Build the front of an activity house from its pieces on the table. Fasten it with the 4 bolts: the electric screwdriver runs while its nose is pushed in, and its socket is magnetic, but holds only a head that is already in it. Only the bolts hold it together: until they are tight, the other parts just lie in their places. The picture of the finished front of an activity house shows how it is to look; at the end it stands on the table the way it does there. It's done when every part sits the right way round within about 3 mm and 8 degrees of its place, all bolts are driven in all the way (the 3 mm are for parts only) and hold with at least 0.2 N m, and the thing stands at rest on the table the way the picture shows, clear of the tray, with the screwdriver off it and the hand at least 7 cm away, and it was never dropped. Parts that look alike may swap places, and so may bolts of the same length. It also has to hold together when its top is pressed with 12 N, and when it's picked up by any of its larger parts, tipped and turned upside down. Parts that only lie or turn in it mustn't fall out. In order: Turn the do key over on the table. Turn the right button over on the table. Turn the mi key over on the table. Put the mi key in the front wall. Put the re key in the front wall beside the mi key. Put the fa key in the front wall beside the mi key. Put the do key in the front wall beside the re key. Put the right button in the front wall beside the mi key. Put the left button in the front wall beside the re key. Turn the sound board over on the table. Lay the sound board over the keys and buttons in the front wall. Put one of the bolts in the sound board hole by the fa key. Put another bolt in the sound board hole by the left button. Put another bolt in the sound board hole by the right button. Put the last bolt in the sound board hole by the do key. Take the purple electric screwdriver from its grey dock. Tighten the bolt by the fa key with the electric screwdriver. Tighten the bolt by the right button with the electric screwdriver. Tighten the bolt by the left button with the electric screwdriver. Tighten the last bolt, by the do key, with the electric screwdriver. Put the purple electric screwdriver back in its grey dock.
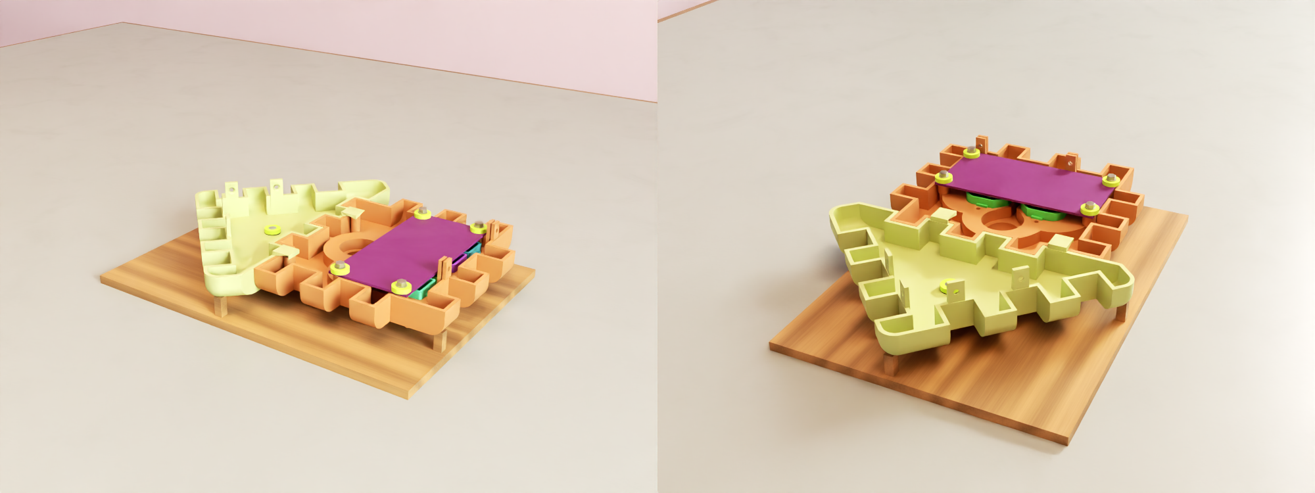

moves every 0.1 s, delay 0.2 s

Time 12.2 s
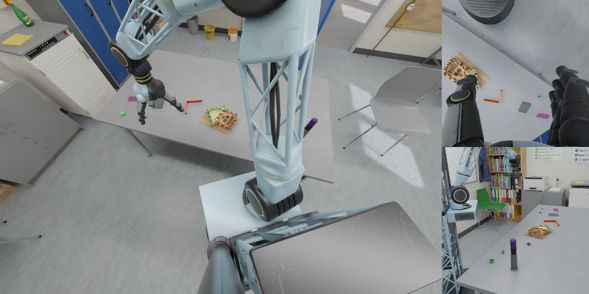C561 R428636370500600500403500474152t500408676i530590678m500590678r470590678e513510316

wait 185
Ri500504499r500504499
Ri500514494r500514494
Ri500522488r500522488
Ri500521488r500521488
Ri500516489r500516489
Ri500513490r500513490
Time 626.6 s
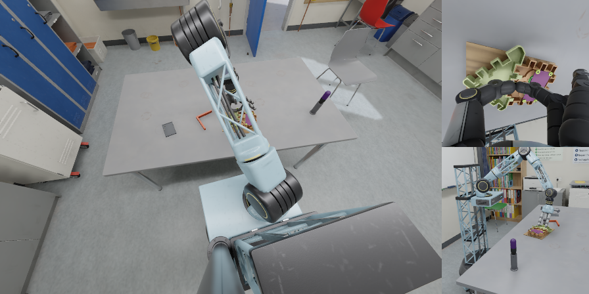C561 R535704434530595496595470509000t500488658i530616665m500509660r470615664e484555362

R523505505503509495500
R512505503502504497500i500499501
R506504501
hold
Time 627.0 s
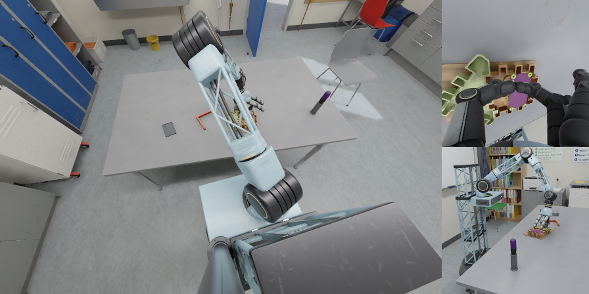C561 R546706436536593496593464493000t500488658i530615664m500509660r470615664e483561365

hold
hold
R500500500500501500500
hold
hold
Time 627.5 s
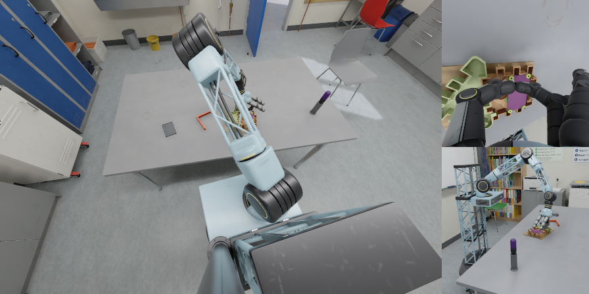C561 R546706436536593496593464493000t500488658i530615665m500509660r470615664e483561366

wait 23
R499501501
R499502501
hold
R500501500
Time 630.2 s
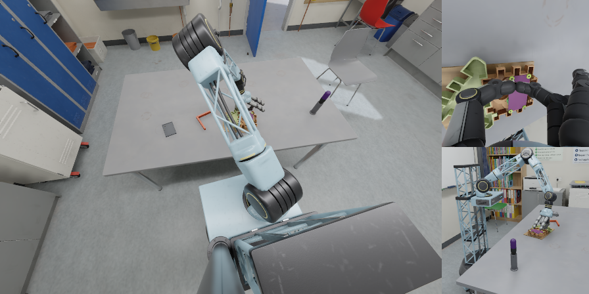C561 R546707436536593496593464492000t500488658i530615665m500509660r470615664e482562366

hold
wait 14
R500501500
R500502500
hold
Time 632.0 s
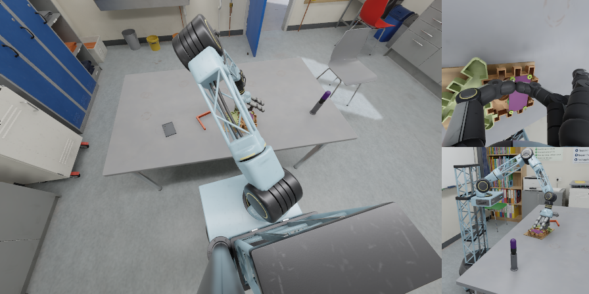C561 R546707437536593496593464492000t500488658i530615665m500509660r470615664e482562366

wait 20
R501499499
hold
hold
hold
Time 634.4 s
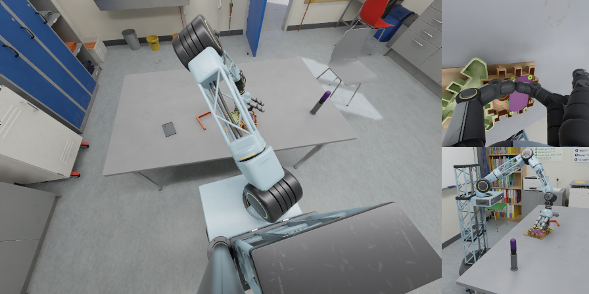C561 R546708436536593496593464492000t500488658i530615665m500509660r470615664e482562366

hold
R500500500
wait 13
R500501500
R500504500
R500504500e501505499
hold
hold
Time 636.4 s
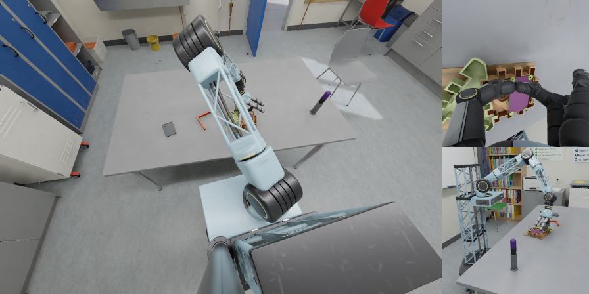C561 R546708436536593496593464492000t500488658i530615665m500509660r470615664e483562366

hold
hold
hold
hold
hold
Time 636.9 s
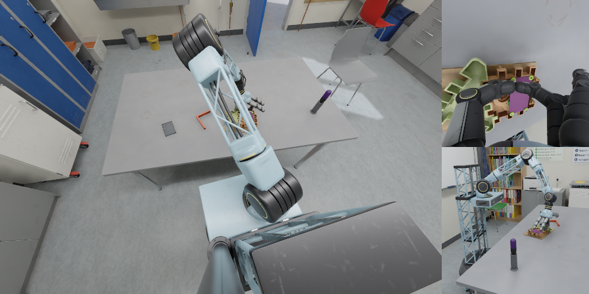C561 R546707436536593496593464492000t500488658i530615665m500509660r470615664e483562366

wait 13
R500500500501500501500
R501501500501500503500
R501501500501500506500
R501501500501500507500
R501500499501500506500
R500500500501500504500
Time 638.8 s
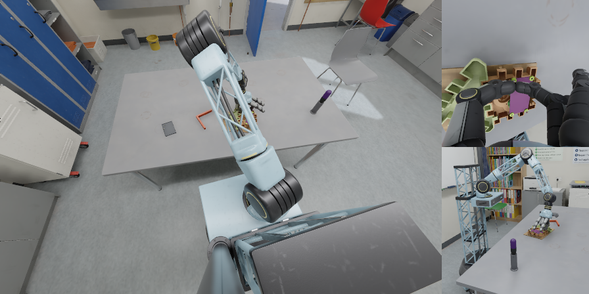C561 R546707437531595497595469492000t500488658i530615665m500509660r470615664e489558367

Ri500501499m500499499r500502499
Rt500500499i500503497m500501500r500504497
Rt500499500i500504497m500501500r500504497
Rt500498500i500505497m500502500r500503497
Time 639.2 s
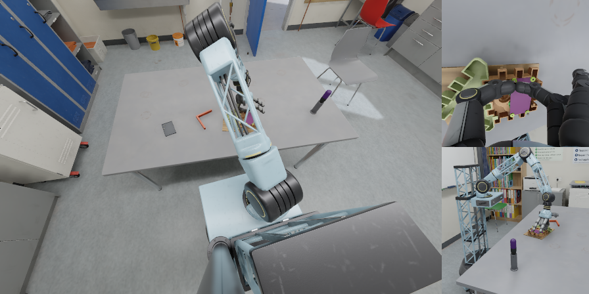C561 R546708437526596498596473492000t500488658i530615664m500509660r470616664e492556367

Rt500495500i500504497m500505500r500504497
Rt500495500i500503497m500505500r500504497
Ri500503497r500504497
hold
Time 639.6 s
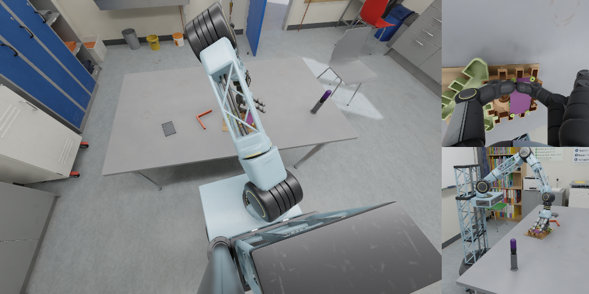C561 R546708437526596498596474492003t500486658i530620661m500512660r470621660e492556367

Ri500508493r500502498
Ri500505496
R500499500i500505496
R500498500
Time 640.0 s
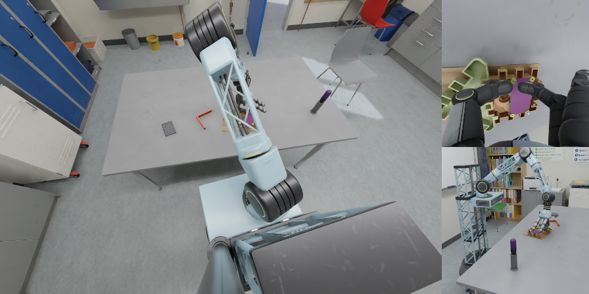C561 R546708437526596498596474492009t500483658i530622660m500515660r470624658e492556367

R499495500
R499492501
R500490500
R500488498
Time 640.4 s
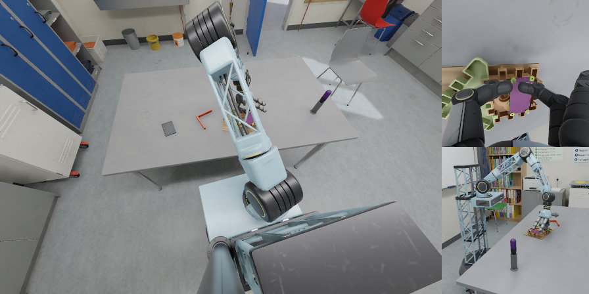C561 R546706437526596498596474492009t500483658i530623658m500515660r470624657e492555367

R499488496
R499493496
hold
hold
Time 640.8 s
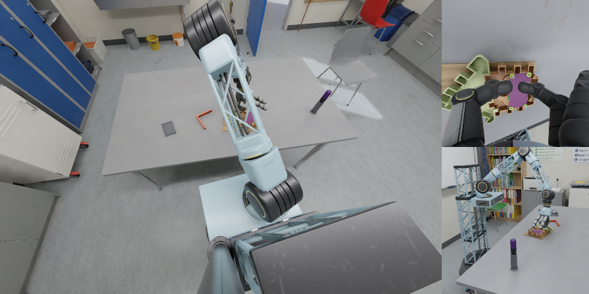C561 R546701436526596498596474492009t500483658i530623658m500515660r470624657e492552364

hold
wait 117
Rt500501500
R497500499499498501500i500501499m500498499
R492501498499495501500t500504498i500499501m500494497r500496504
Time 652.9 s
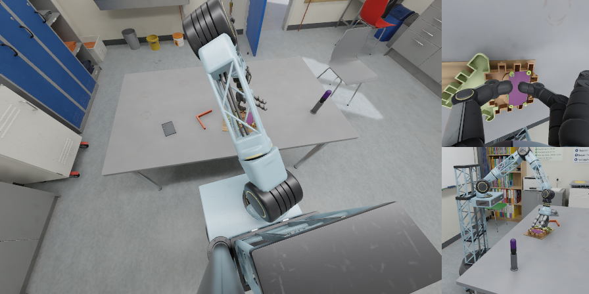C561 R546701435526596498596474492009t500483658i530623658m500515660r470624657e492552364

R483501496497489502500t500506497i500495504m500490495r500493506
R471502493495482503500t500507496i500492507m500489495r500493506
R461503491494475504500t500499502i500503497m500503503r500503497
R453504490494470505500t500497502m500506504
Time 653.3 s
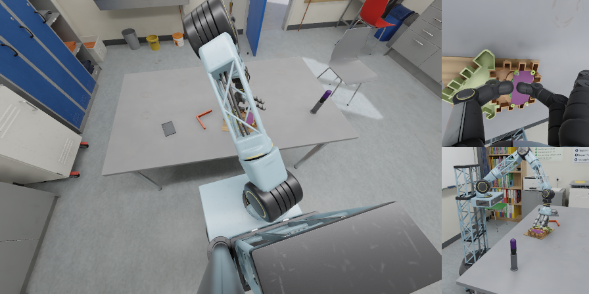C561 R540702434524597498597476504000t500486656i530620661m500508657r470620661e493550362

R449504489494468506500r500506495
R447506488493467506500
R447506489494467506500
R447506489495467506500
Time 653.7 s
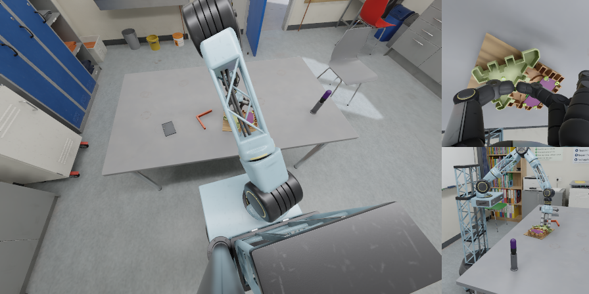C561 R520704430518598499586485549004t500485658i530624658m500513660r470625657e493545359

R447505489495467507500
R447503490496466507500
R448503489497466506500
R447503487497467506500
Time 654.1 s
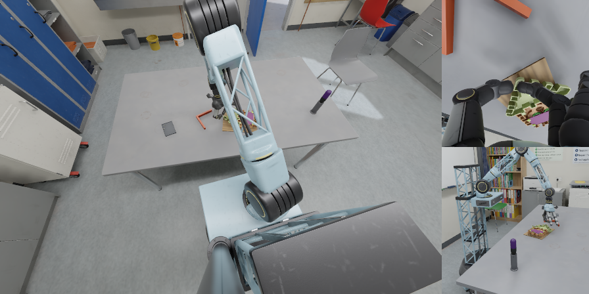C561 R496706425511599498551496586005t500484658i530624657m500513660r470625657e495544358

R447504488498467507500
R448504491498467507500
R448504491499467507500
R447504490500467507500
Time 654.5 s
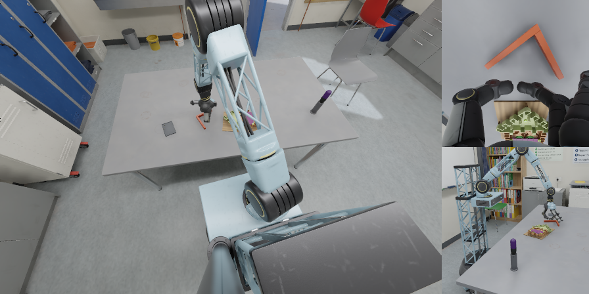C561 R472708420503600498502502600005t500484658i530624657m500513660r470625657e495545359

R448505489501466506500
R449506489502466506500
R447504489502467507500
R446501488502467507500
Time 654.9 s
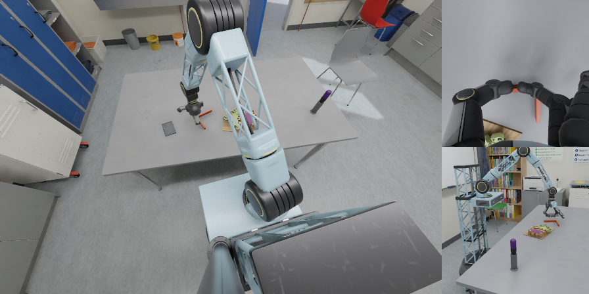C561 R449710415496600498451500587005t500484658i530624657m500513660r470625657e494549362

R446502488503467506500
R447505490504467506500
R448506490505467507500
R449506489505468507500
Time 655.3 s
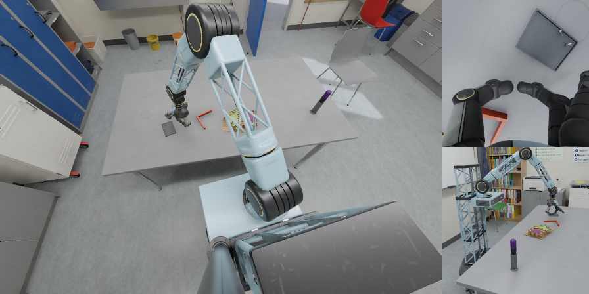C561 R425711411488599498415491552005t500484658i530624657m500513660r470625657e491555366

R453505489505471506500
R459504490505475505500
R471503493504482505500
R483502496503489503500
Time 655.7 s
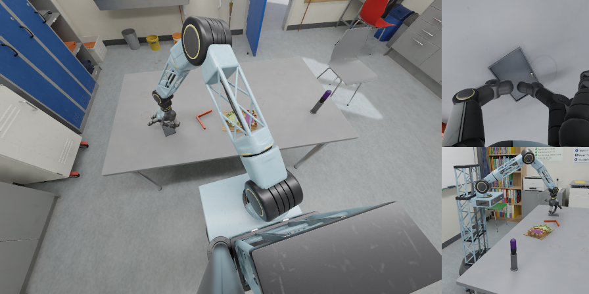C561 R404713406481598497402481507005t500484658i530624657m500513660r470625657e487563369

R494502499501495502500
hold
hold
R500499500
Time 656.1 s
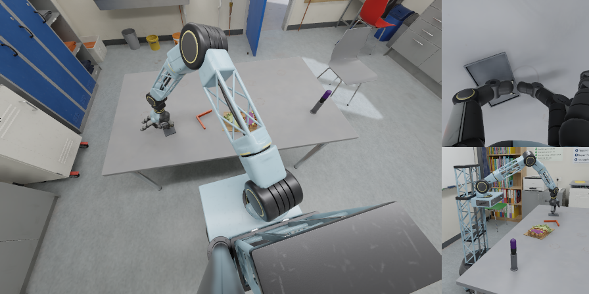C561 R397714405478598497403478491005t500484658i530624657m500513660r470625657e487565371

hold
hold
hold
hold
